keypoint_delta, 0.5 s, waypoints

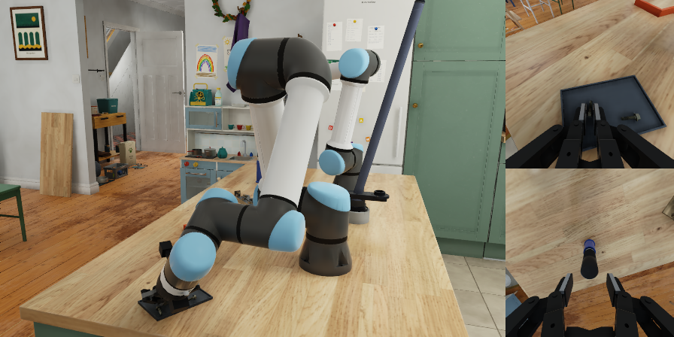R 46 247 2058, 0 100 0, -60 0 -80, 50. L -194 493 866, -34 67 66, 89 0 46, 10. Camera 522, 0 21 98, 100 -1 0

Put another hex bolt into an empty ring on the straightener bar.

R500500500500500500500500500 L496437560525513491540513506
